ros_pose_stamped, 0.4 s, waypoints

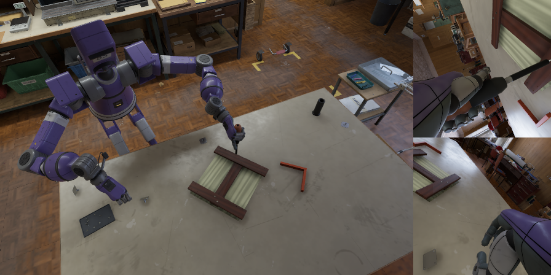R 556 -211 172, 0 0 -100, 94 34 0, 5, tips 18 33 106, 18 61 108, 6 44 74, -10 40 66. L 666 393 213, 66 68 -33, -69 72 10, 0, tips 66 -96 78, 21 -30 74, 5 -26 66, -11 -25 61. Base. Camera 1135 -140 1119, -52 33 -79, 59 80 -5
right_pose: {position: {x: 0.5564, y: -0.2112, z: 0.1725}, orientation: {x: -0.574, y: -0.819, z: 0.002, w: 0.000}}
right_gripper: {position: 0.0047}
right_thumb: {thumb_x: 0.0176, thumb_y: 0.0328, thumb_z: 0.1062}
right_index: {index_x: 0.0181, index_y: 0.0614, index_z: 0.1078}
right_middle: {middle_x: 0.0064, middle_y: 0.0436, middle_z: 0.0743}
right_ring: {ring_x: -0.0100, ring_y: 0.0402, ring_z: 0.0657}
left_pose: {position: {x: 0.6656, y: 0.3933, z: 0.2135}, orientation: {x: -0.277, y: 0.768, z: 0.253, w: 0.519}}
left_gripper: {position: 0.0000}
left_thumb: {thumb_x: 0.0656, thumb_y: -0.0958, thumb_z: 0.0781}
left_index: {index_x: 0.0213, index_y: -0.0301, index_z: 0.0735}
left_middle: {middle_x: 0.0050, middle_y: -0.0259, middle_z: 0.0661}
left_ring: {ring_x: -0.0110, ring_y: -0.0252, ring_z: 0.0613}
base: {forward: 0.0000, left: 0.0000, turn_left: 0.000}

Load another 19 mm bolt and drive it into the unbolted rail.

right_pose: {position: {x: 0.5561, y: -0.2114, z: 0.1727}, orientation: {x: -0.575, y: -0.818, z: 0.002, w: 0.000}}
right_gripper: {position: 0.0045}
right_thumb: {thumb_x: 0.0177, thumb_y: 0.0329, thumb_z: 0.1062}
right_index: {index_x: 0.0181, index_y: 0.0613, index_z: 0.1077}
right_middle: {middle_x: 0.0064, middle_y: 0.0437, middle_z: 0.0745}
right_ring: {ring_x: -0.0099, ring_y: 0.0402, ring_z: 0.0658}
left_pose: {position: {x: 0.6657, y: 0.3942, z: 0.2026}, orientation: {x: -0.277, y: 0.769, z: 0.252, w: 0.517}}
left_thumb: {thumb_x: 0.0645, thumb_y: -0.0956, thumb_z: 0.0794}
left_index: {index_x: 0.0214, index_y: -0.0302, index_z: 0.0698}
left_middle: {middle_x: 0.0052, middle_y: -0.0290, middle_z: 0.0615}
left_ring: {ring_x: -0.0111, ring_y: -0.0285, ring_z: 0.0567}
